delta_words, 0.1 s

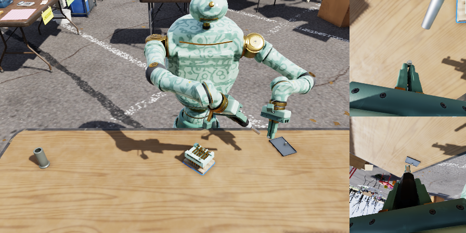R 240 637 774, 67 70 23, -65 41 64, 33. L 415 789 844, -11 91 -41, -60 26 75, 4. Base. Camera 1695, 0 63 78, 100 0 0

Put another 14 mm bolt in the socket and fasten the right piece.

R right 7 down 8 away 5 tipaway 0 close 33 L left 30 up 18 near 12 tipnear 7 cw 2 tipleft 4 close 4 B500500500
